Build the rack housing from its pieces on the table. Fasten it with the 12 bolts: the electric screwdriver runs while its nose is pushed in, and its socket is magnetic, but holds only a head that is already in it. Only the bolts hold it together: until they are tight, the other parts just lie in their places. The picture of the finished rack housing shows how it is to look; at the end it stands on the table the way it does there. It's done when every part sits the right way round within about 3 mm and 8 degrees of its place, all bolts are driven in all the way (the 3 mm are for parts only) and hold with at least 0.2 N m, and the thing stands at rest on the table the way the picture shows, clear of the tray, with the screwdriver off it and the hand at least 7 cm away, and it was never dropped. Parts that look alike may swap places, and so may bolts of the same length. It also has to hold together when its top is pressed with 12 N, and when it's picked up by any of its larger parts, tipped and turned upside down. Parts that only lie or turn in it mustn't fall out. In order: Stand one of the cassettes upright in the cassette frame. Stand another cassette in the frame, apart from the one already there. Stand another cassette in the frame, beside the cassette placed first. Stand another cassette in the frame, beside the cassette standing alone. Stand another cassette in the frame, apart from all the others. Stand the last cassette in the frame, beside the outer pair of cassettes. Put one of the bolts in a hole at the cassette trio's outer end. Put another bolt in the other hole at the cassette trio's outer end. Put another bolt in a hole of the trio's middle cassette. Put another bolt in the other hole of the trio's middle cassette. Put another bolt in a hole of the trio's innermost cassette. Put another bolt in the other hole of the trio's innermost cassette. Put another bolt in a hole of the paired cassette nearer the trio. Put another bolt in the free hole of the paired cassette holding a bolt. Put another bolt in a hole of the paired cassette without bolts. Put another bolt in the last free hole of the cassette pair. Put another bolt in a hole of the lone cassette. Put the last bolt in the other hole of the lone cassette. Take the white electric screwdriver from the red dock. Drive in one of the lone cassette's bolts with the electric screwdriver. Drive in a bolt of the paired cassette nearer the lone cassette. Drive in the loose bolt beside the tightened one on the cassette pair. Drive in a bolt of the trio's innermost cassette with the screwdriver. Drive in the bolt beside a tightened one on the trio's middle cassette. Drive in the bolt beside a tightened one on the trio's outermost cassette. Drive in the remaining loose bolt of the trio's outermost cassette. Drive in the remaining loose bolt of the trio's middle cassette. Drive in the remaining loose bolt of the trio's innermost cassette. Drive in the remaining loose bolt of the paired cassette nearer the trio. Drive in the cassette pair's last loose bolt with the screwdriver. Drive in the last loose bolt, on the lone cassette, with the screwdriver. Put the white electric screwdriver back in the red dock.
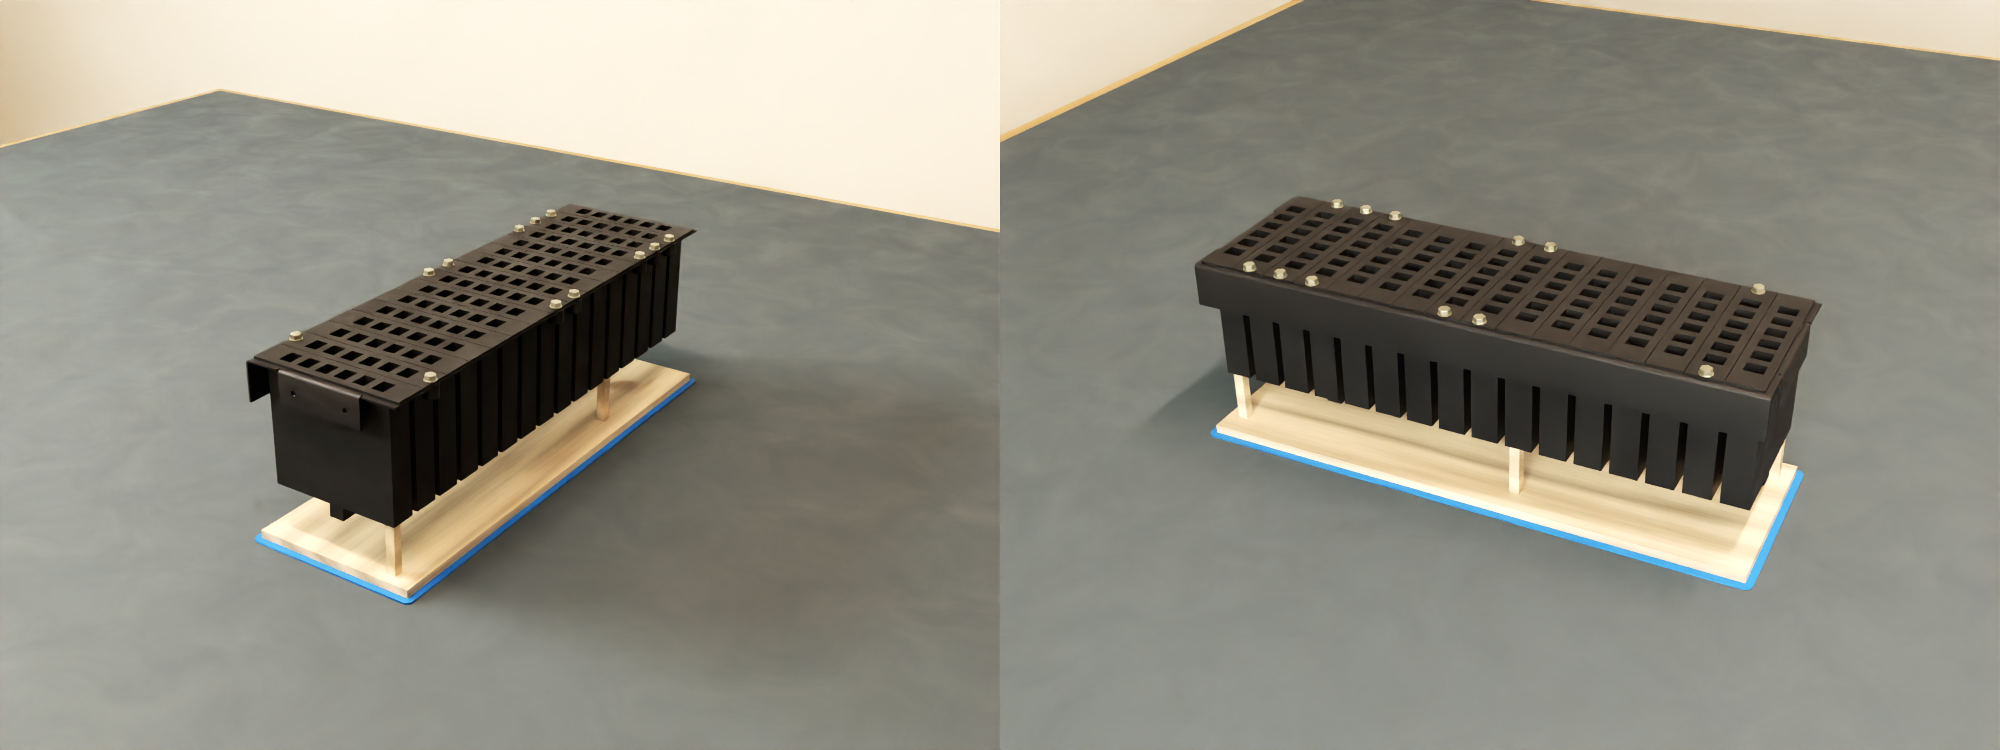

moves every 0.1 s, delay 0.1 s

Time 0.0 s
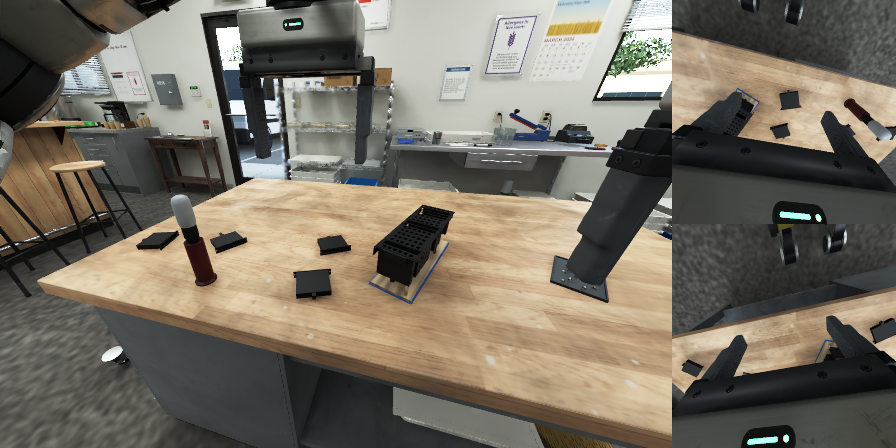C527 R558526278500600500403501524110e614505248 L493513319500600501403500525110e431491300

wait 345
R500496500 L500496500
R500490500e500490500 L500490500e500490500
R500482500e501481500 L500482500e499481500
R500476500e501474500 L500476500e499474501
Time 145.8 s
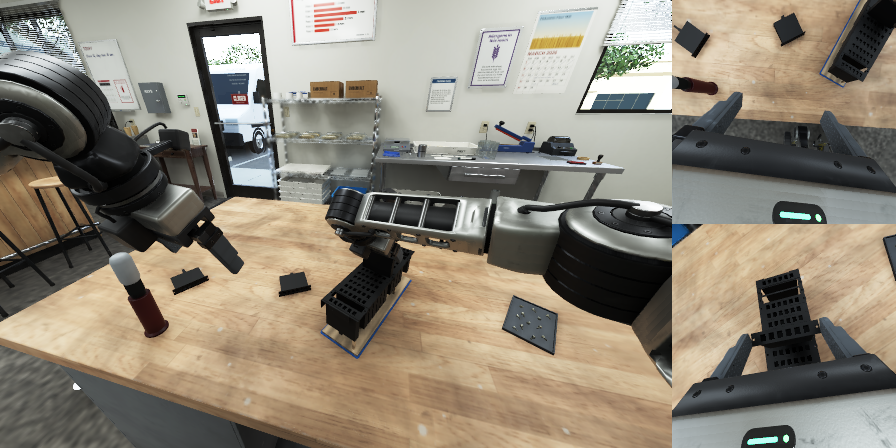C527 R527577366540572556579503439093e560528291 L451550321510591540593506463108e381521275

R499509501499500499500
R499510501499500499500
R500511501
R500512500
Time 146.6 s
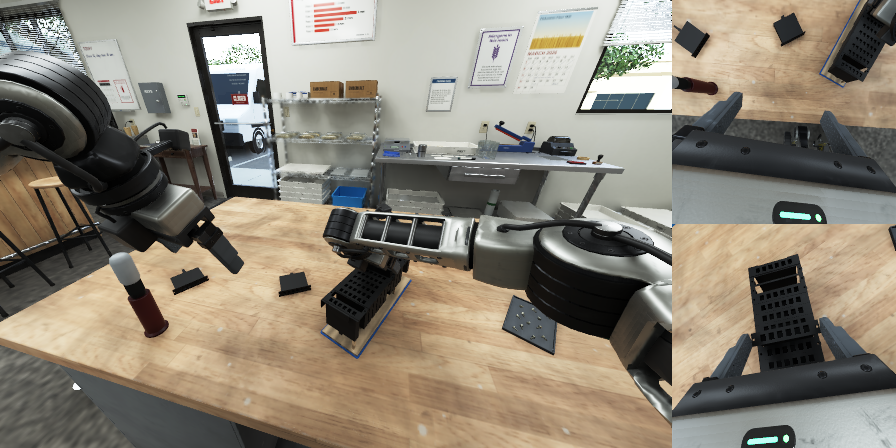C527 R527586367542573555579501439093e558533291 L451550321510591540593506463108e381521274

R500508500
R500506500
R500505500
R500503500
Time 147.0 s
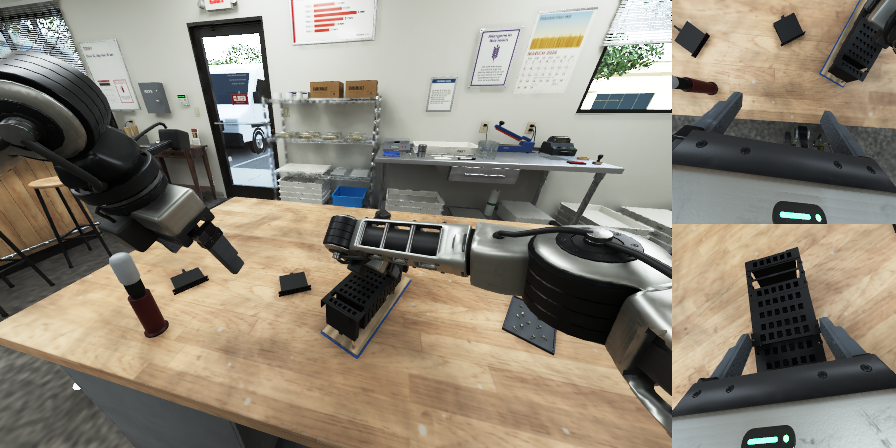C527 R527589367542573555579501439093e557535291 L451550321510591540593506463108e381521274

R500502500500500500514
R500501500500500500510
hold
hold
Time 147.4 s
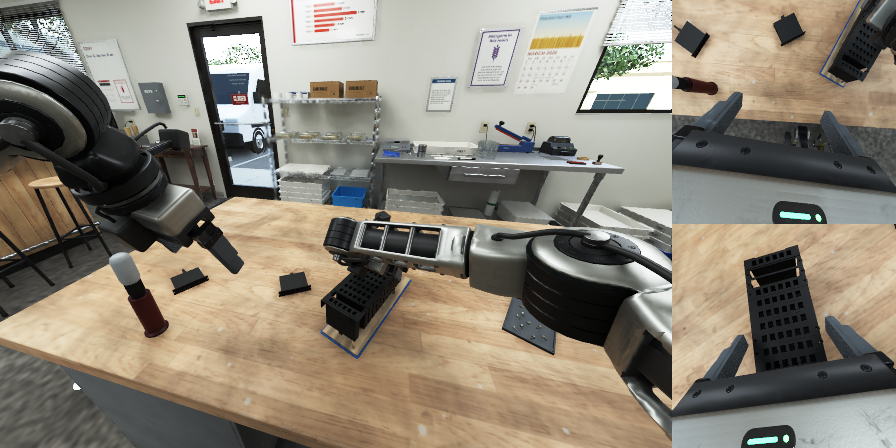C527 R527590367542573555579501439107e557536291 L451550321510591540593506463108e381521275

hold
R500500500500500500506
hold
hold
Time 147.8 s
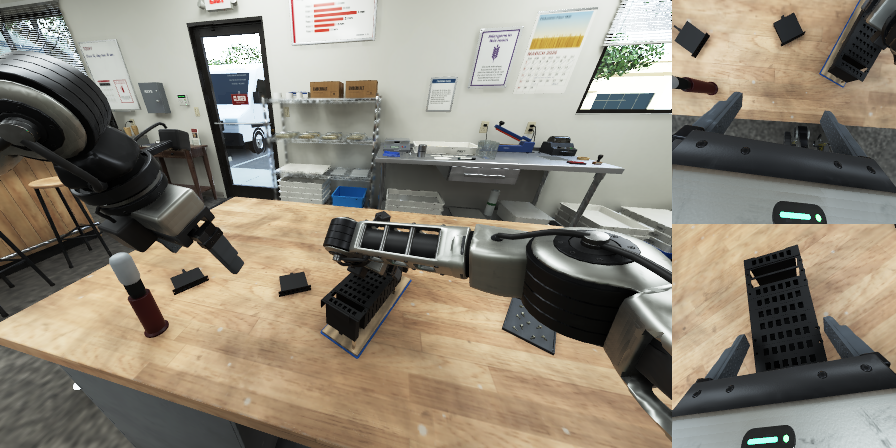C527 R527590367542573555579501439103e557536291 L451550321510591540593506463108e381521275

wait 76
R500499500 L499501501499501500500
R499496500 L496504503498504501500
R500493498500500500505 L492509507496508502500
R501489495 L487514511493513504500
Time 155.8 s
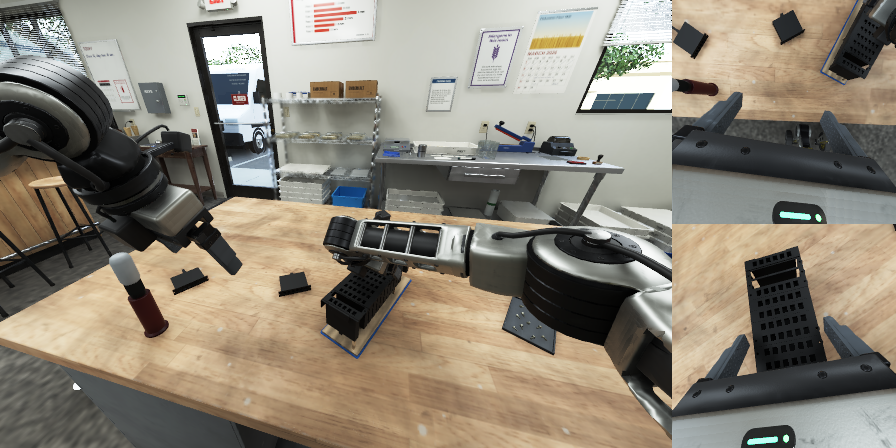C527 R527589367542573555579501439105e557535291 L450551322511592538591506460108e380522274

R504485491499500501500 L483518516490518506500
R507482485 L478524521488523509500
R514480479498499502500 L473528524487527511500
R520481472498499503500 L470529526487530513500
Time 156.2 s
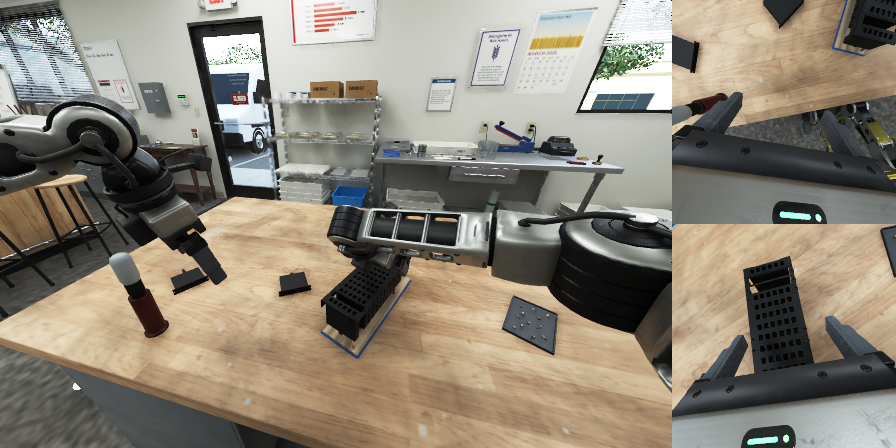C527 R529582362541573554579501439108e562531291 L442560329510598520575506434108e380525275

R526482466497499504500e545481487 L469529527488531514500
R530483462497499505500 L468529529490531516500
R532483459496499505500 L466529530492530518500
R532484458496498505500 L465530531494530519500e517495521
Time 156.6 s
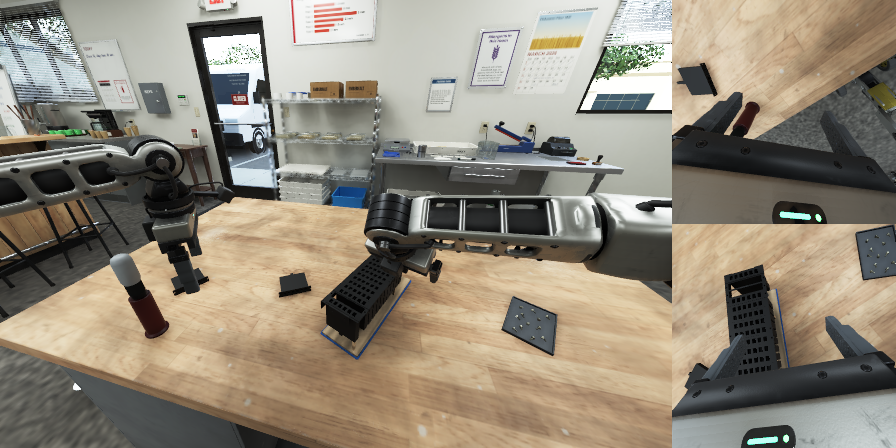C527 R540575347535578553581504441108e581524285 L429573341493600502538504408108e385523283

R531484459496498504500 L465529533496531519500
R531484459496499504500e542491467 L465527535499531519500
R532483460496499505500 L465527536501531519500e508510513
R533482459496498505500 L466526536503531520500e503517509
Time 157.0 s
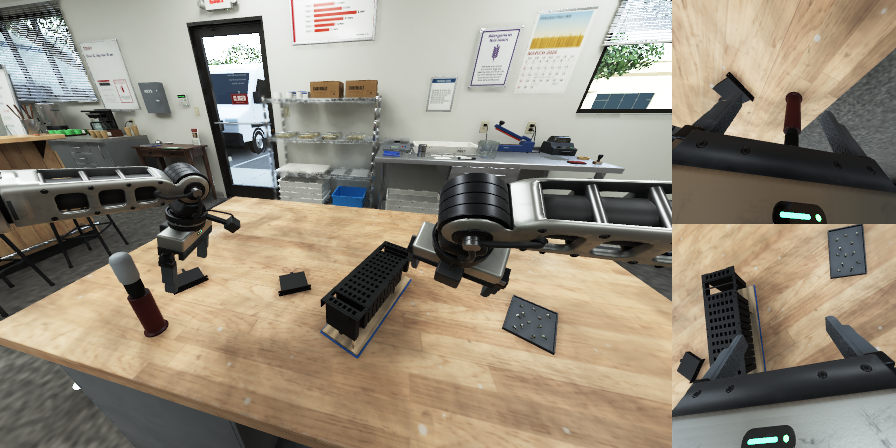C527 R554567330528582550582507443108e600519273 L414584355467594505494503400108e392521291

R533482459496498505500 L468525536505531519500
R532483459496499504500 L469526536507531518500
R531483460496499504500 L471525534508529517500e494518496
R532482461496498505500 L476522530508525514500
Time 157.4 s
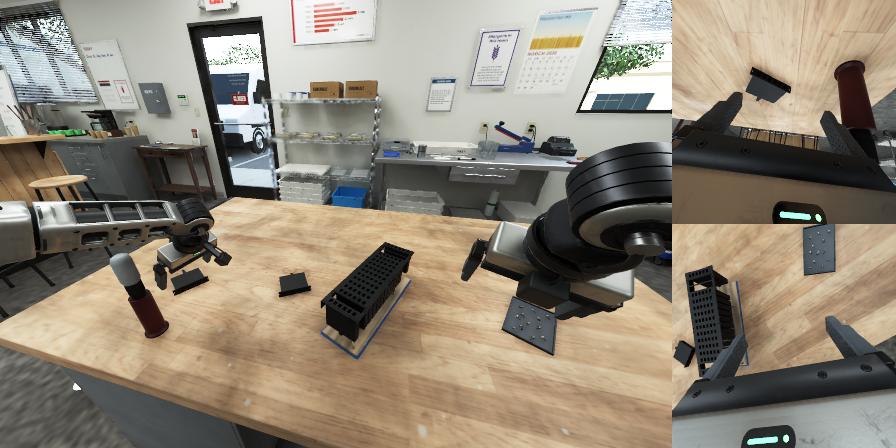C527 R567560312521586547583510445108e616519255 L400596370451582529451501413108e392529294

R533482461496498505500 L482519525508520510500
R532484462497499504500 L489514518506515507500
R528486465497499504500 L494511512504510504500
R523488470497499504500 L497507506503505502500
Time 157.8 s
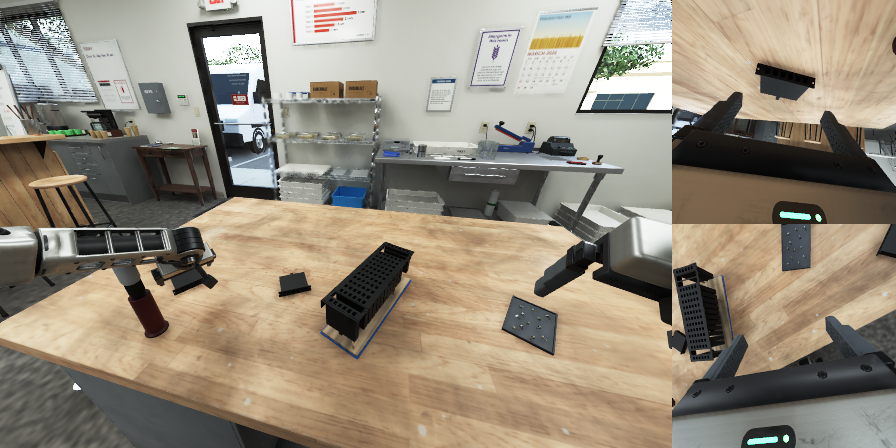C527 R580553296514589544583513446108e626522232 L393604379450572548430499429108e391534293

R518491476497499503500
R513494483498499502500 L501501500
R508496490
hold
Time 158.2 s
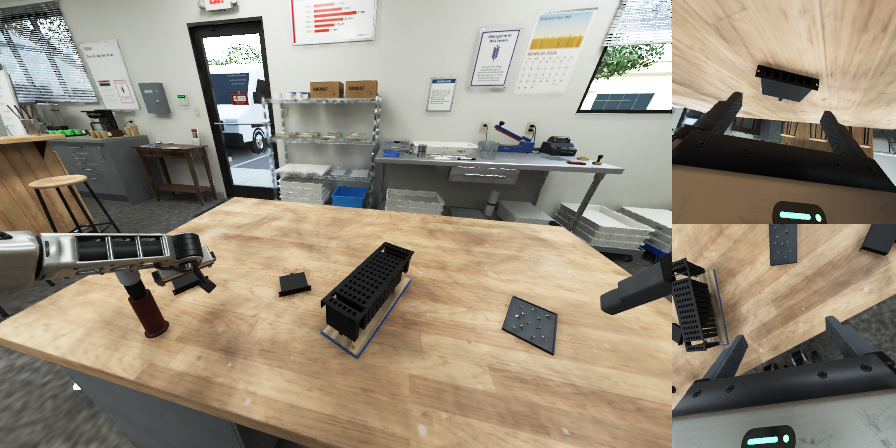C527 R587549287510591541584515447108e628527218 L392605380450570551428499431108e391535293

hold
hold
hold
hold
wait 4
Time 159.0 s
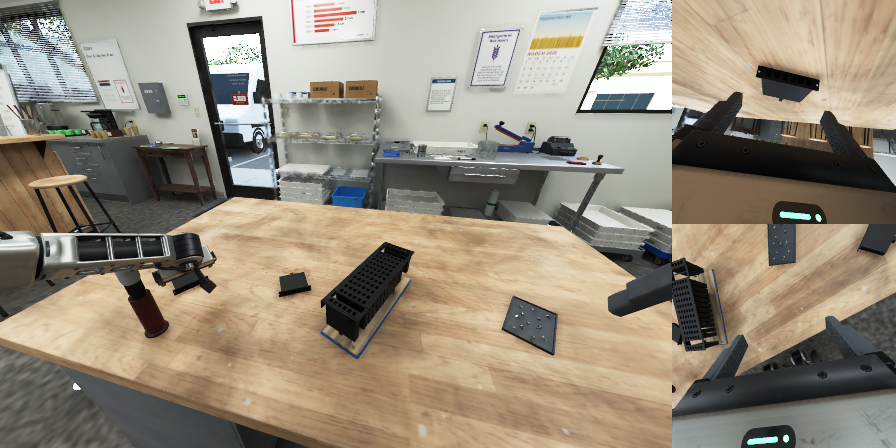C527 R588549287510591541584515447108e628527217 L393605380450570551428500431108e391535293

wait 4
L499501500
L499502500
L499505500
L500508500
L500510500
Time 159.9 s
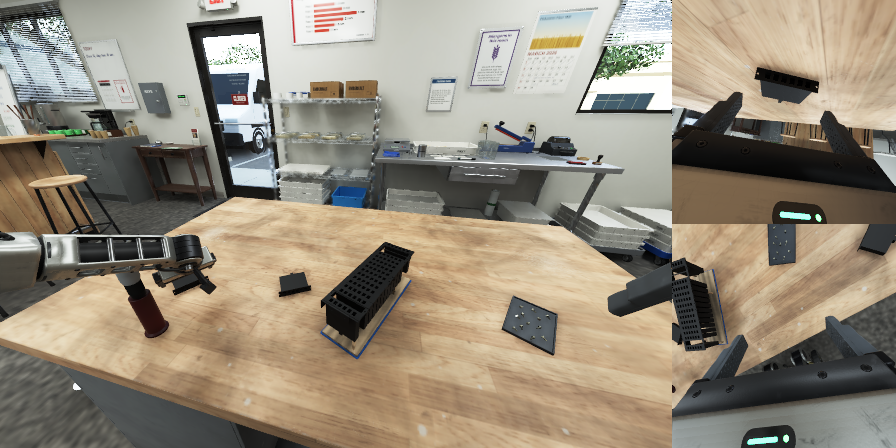C527 R588549287510591541584515447108e628527217 L392607380450570551428500431108e391535293

L500511500500500500497
L500511500500500500507
L500510500
L500509500
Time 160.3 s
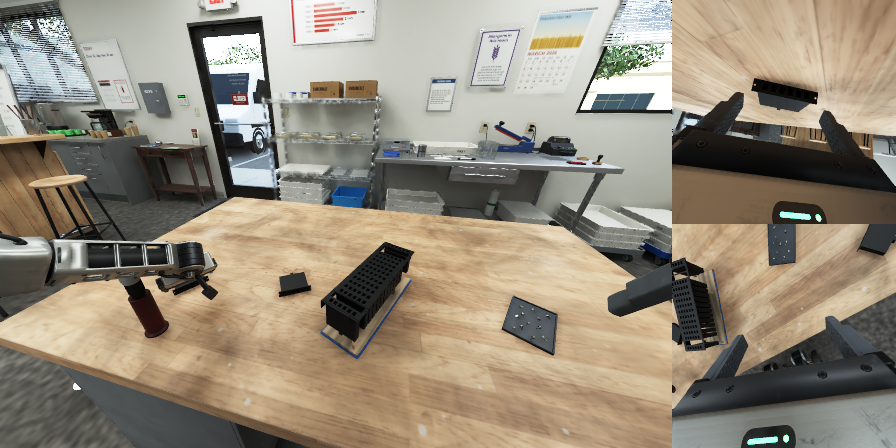C527 R588549287510591541584515447108e628527217 L392611380450570551428500431105e392537294

L500508500
L500508500
L500508500500500500503
L500507500
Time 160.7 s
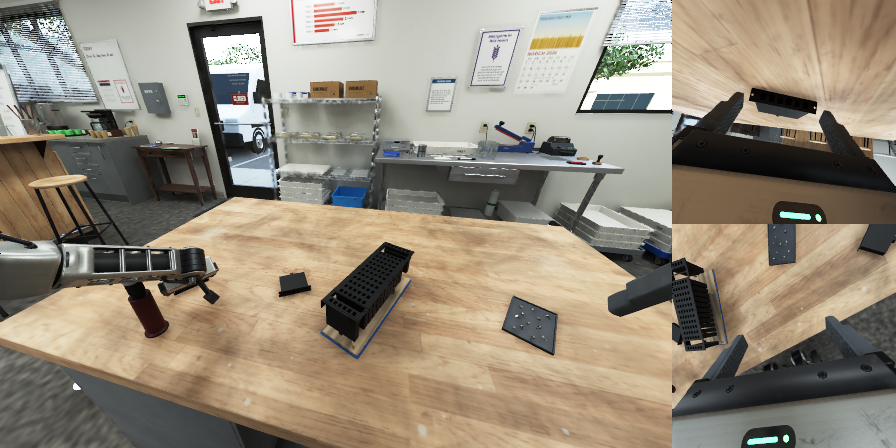C527 R588549287510591541584515447108e628527217 L392615380450570551428500431108e393538295

L500506500500500500494
L500505500
L499503500
hold
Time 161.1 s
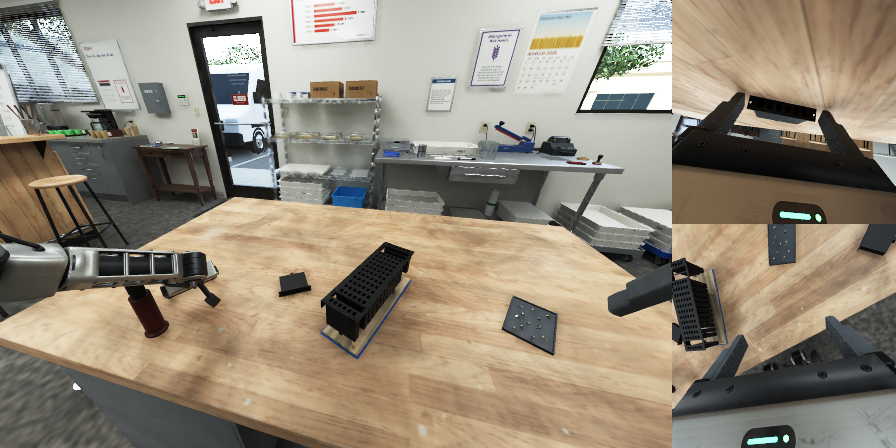C527 R588549287510591541584515447108e628527217 L392617380450570551428500431102e394539296

hold
L500500500500500500478
hold
hold
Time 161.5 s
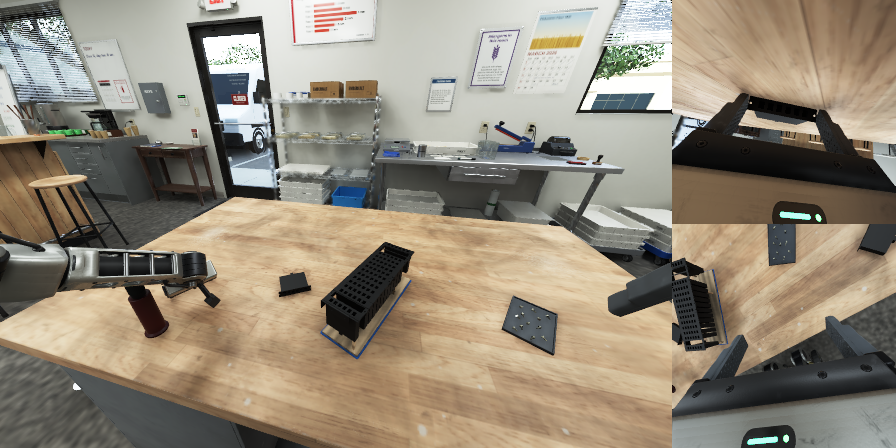C527 R588549287510591541584515447108e628527217 L392618380450570551428499431093e394539296

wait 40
L500498500
L500495500
L502490501501500499500
L505486502501499499500
L511482505503498497500
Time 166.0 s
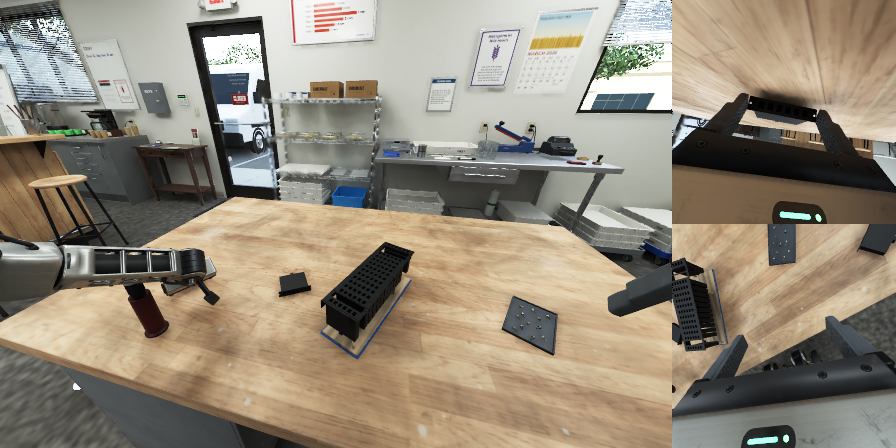C527 R588549287510591541584515447108e628527217 L393615380451571551428501430093e393539295

L519479508505497494500
L529480511508496491500
L539481515511495488500
L546482517512493486500
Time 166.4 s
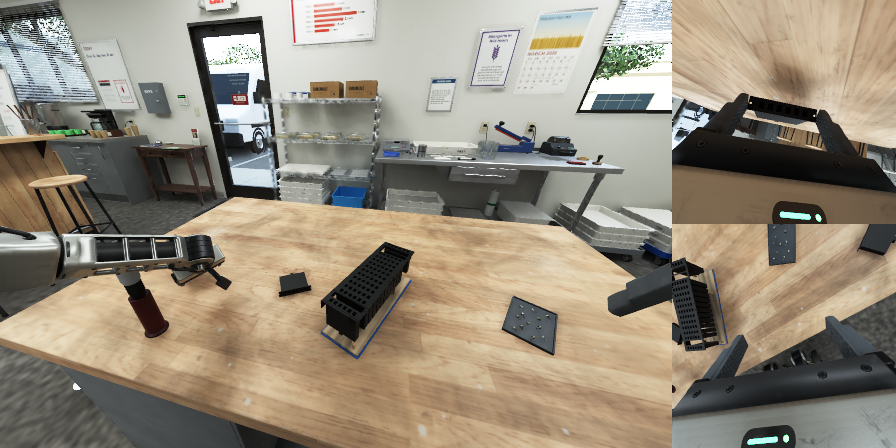C527 R588549287510591541584515447108e628527217 L402607384456571555433514427093e393537296

L550481518513492484500
L553482517513493482500
L553483515512493481500
L554483512511493481500
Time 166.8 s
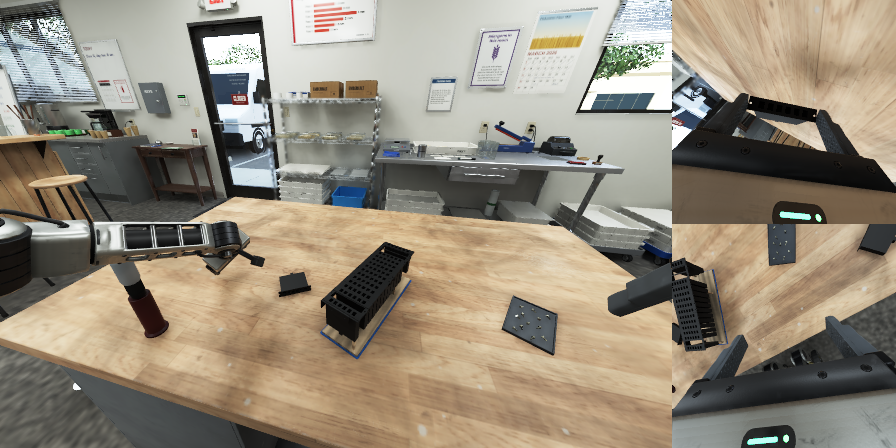C527 R588549287510591541584515447108e628527217 L424599391466569564448543426093e399536301

L555483511511492480500
L555484510510492479500e519499513
L554484509509493479500
L555484506508493479500
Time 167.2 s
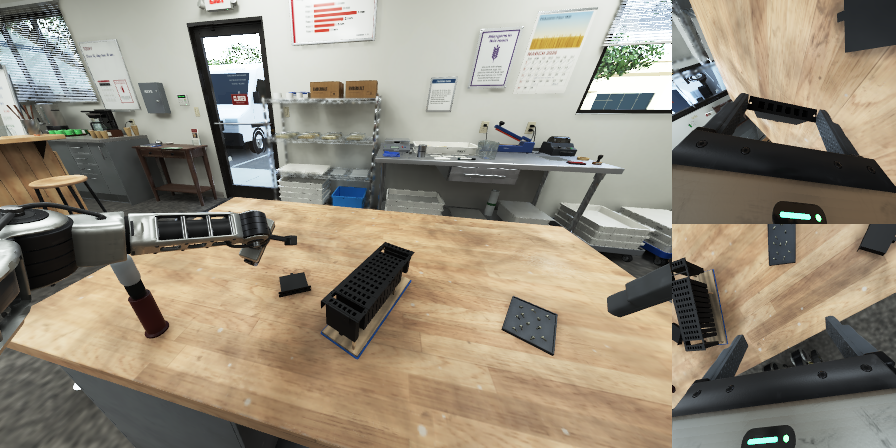C527 R588550287510591541584515447108e628527217 L447592395479568571473565429093e407537307

L556484503507493478500
L556482501507493478500
L555481499506494478500
L554482497504494477500e521500509
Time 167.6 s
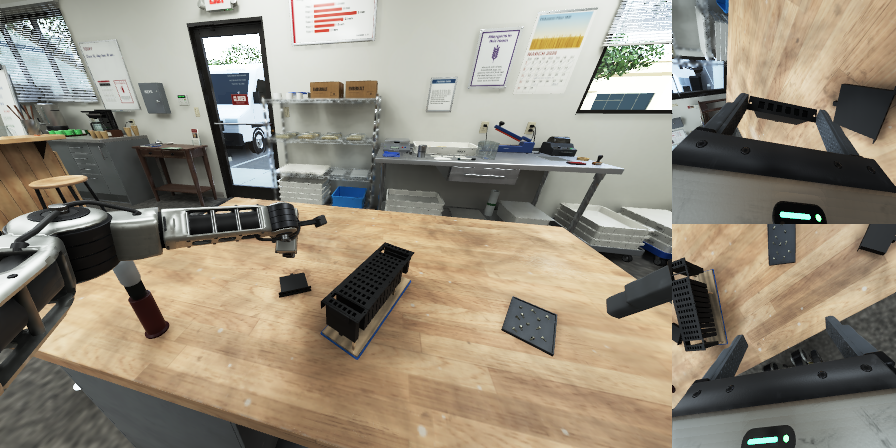C527 R588550287510591541584515447108e628527217 L470585397493565576503576435093e415538311

L554483495503494477500
L554483493502494477500
L555484491501495478500
L554483489500495478500
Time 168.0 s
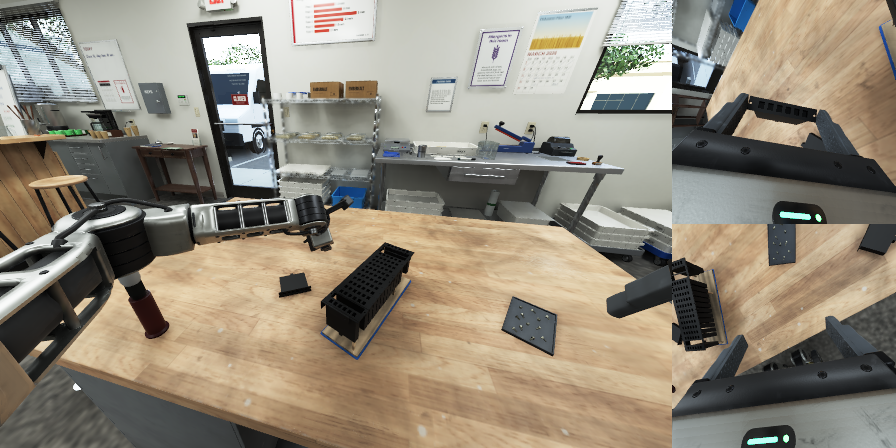C527 R588550287510591541584515447108e628527217 L493578394507562578535572440093e425539315

L554484486499495478500
L553483484499495478500
L553483483498495478500e527501504
Re500501499 L552484481497496479500
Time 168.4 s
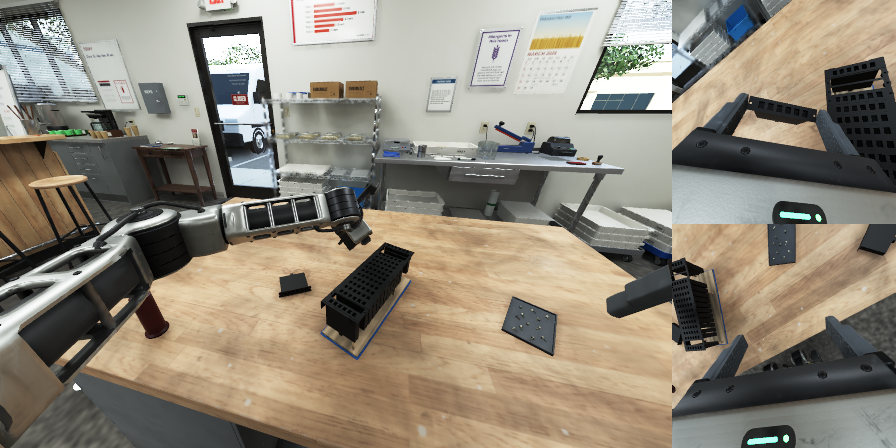C527 R588549287510591541584515447108e628527217 L516571388521559578560555442093e436541317

L551485480496497480500
L544487482496497483500
R500501499 L536492485496497486500
L525496489497498490500
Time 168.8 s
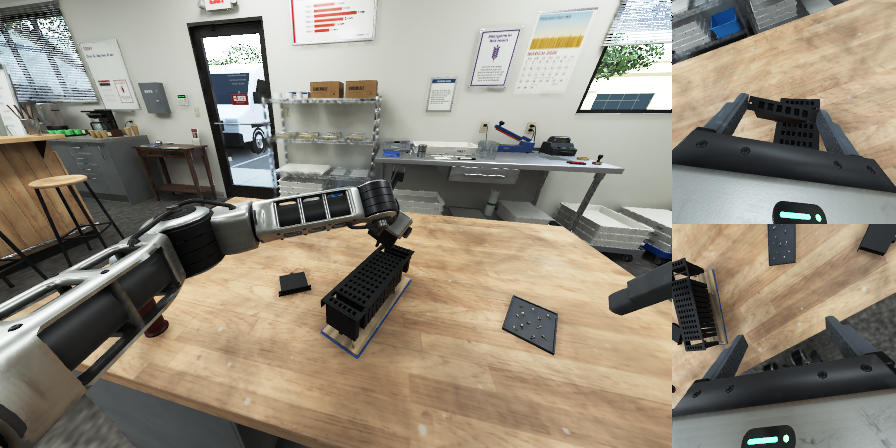C527 R588549287510591541584515447108e628526217 L536564380533556576575533443093e448541318

L516499492499499493500
L509501495500500496500
L504502498
hold
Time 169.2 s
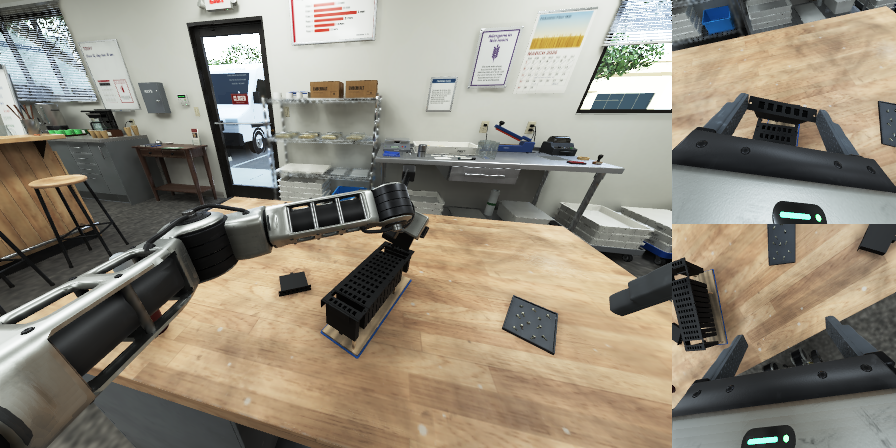C527 R588549287510591541584515447108e628527217 L542564377537554576579525444093e453543318

L499501500
hold
hold
L500500500
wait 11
L500501500
L500504501
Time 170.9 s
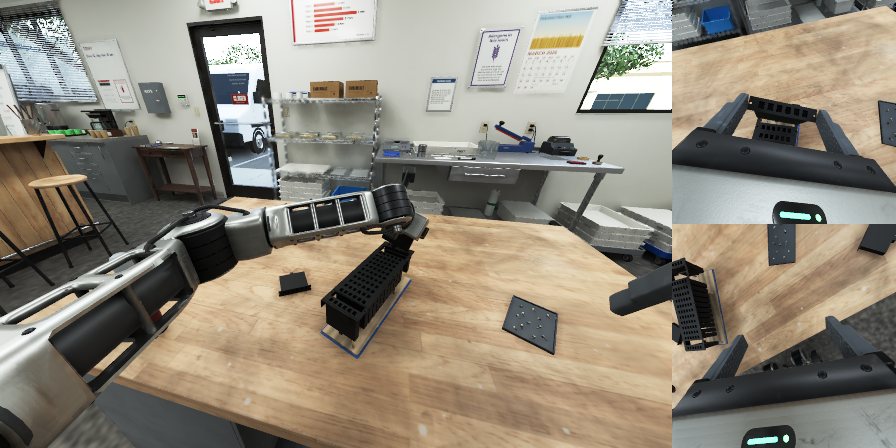C527 R588549287510591541584515447108e628527217 L542564377537554576579525444093e453543318

L499506502499500500500
L499507502
L499506502
L500506503
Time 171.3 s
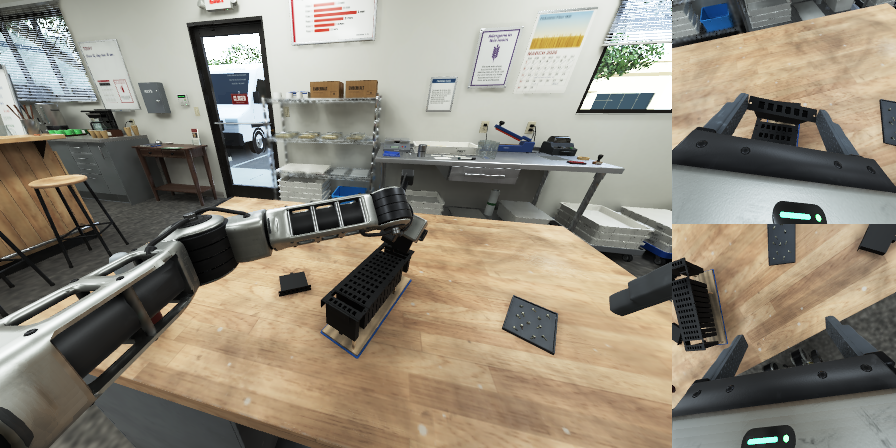C527 R588549287510591541584515447108e628527217 L542567378537555575579524443093e453544318

L500505503
L500505503
L500505502
L500505502
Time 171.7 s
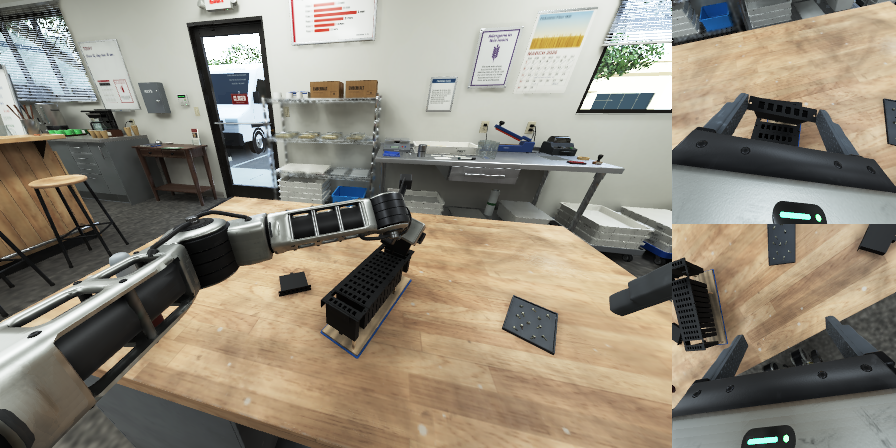C527 R588549287510591541584515447108e628527217 L542569379537555575579524444093e453545318

L500504502
L500503501
L500503501
hold
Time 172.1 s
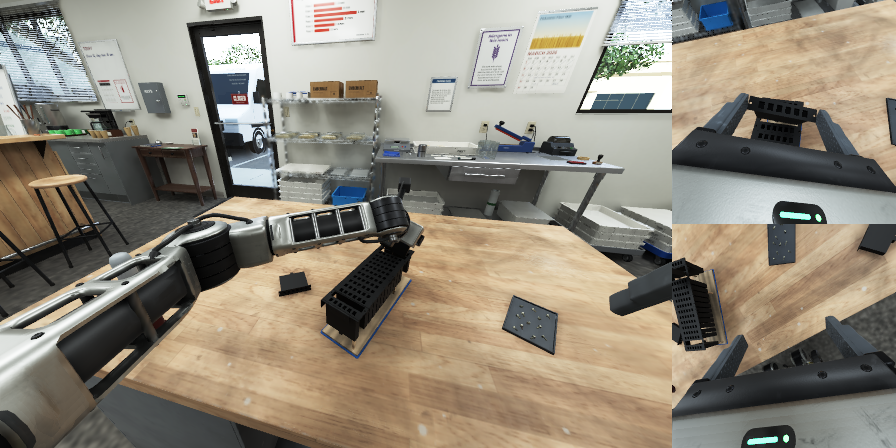C527 R588549287510591541584515447108e628527217 L542571380537555575579524443093e453546318

L500501500
L499501500
L499501499
L499501499
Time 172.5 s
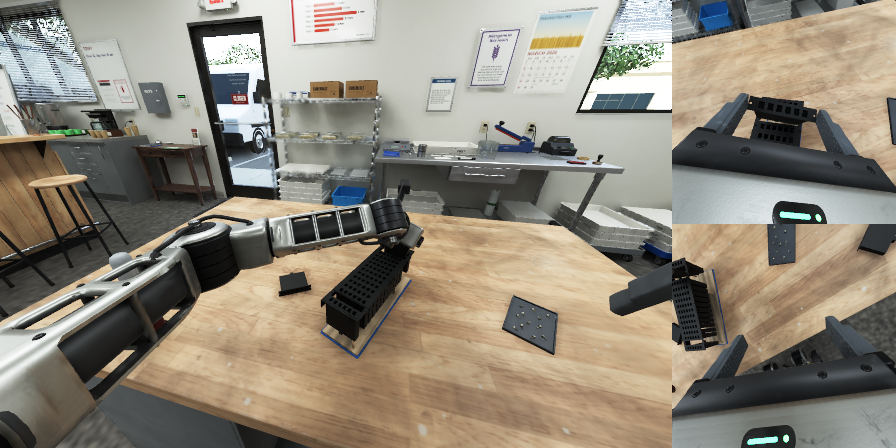C527 R588549287510591541584515447108e628527217 L542572380537555575579524443093e453547318

L500501499
L501502501498500500500
L502503502494500500500
L502503504491500500500
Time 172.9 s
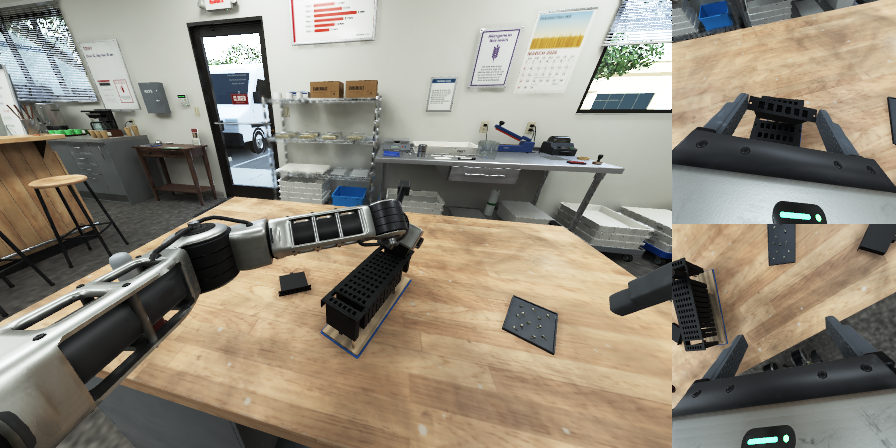C527 R588549287510591541584515447108e628527217 L542573380537556574579524443093e453547317

L501503505490500500500
L501503506489500499500
L501502506489500498500
L500502505490500498500
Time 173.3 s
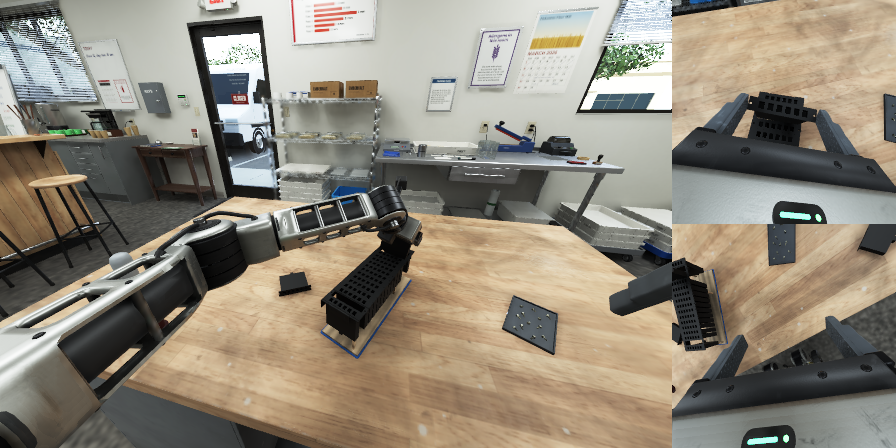C527 R588549287510591541584515447108e628527217 L542574383537566566579515441093e456545317

L500502505492500497500
L499503504494501497500
L499504502496501497500
L500503501498500498500
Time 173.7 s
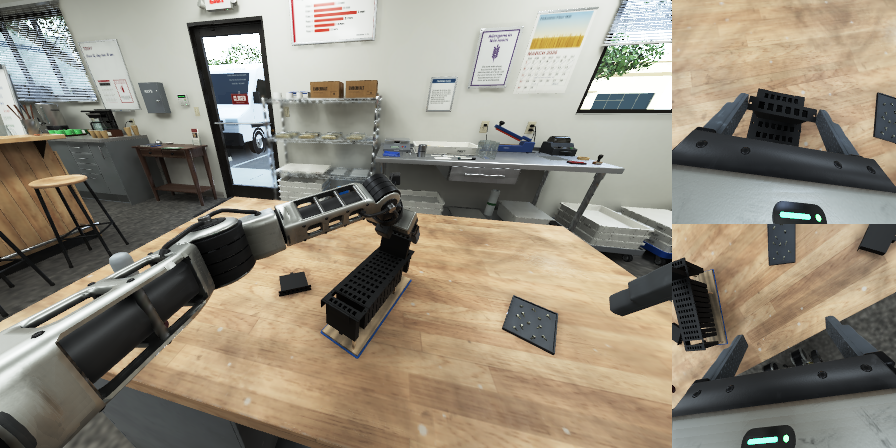C527 R588549287510591541584515447108e628527217 L542575385539572557579506439093e458545317

hold
hold
hold
hold
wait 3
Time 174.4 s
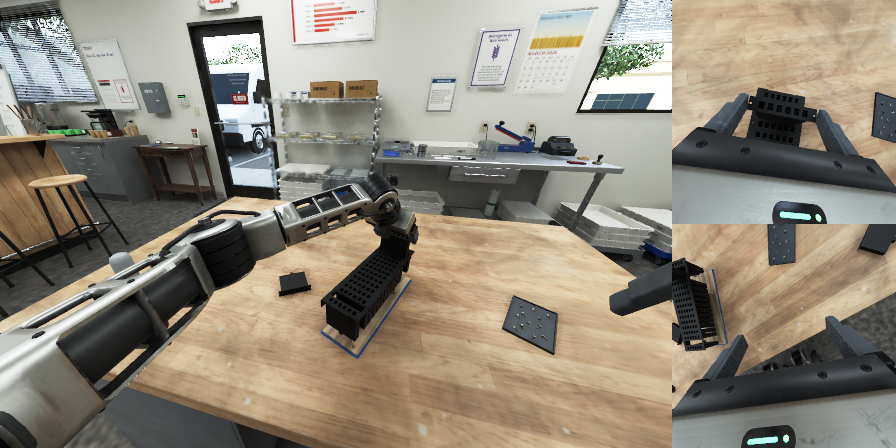C527 R588549287510591541584515447108e628527217 L541576385540573556579504439093e458545317

hold
L500500500
L500501500499500499500
L500503500
L500505501499500498500
L499507501498500498500
L499507501
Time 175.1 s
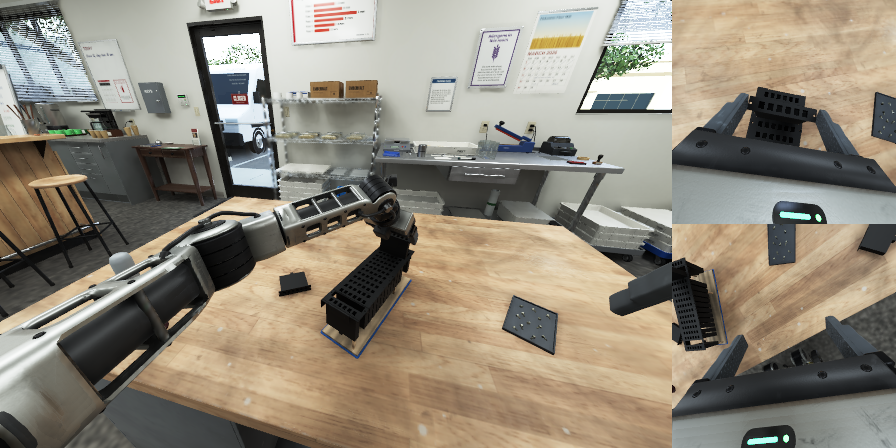C527 R588549287510591541584515447108e628527217 L541577386540573555579503439093e458546317

L499508500499500499500
L499509500
L500510500500500499500
L500511500
